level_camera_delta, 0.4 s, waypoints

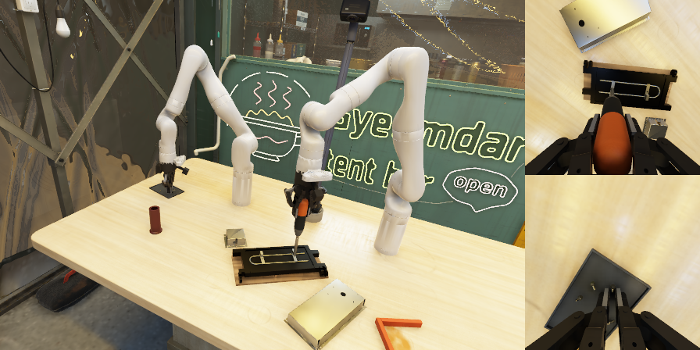R -390 696 1287, 0 100 0, -3 0 -100, 8. L 169 498 840, 0 100 0, -96 0 -29, 35. Camera 1484, 3 42 91, 100 -8 0

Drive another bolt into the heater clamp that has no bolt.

R500500500500500499495 L501501501500500500490
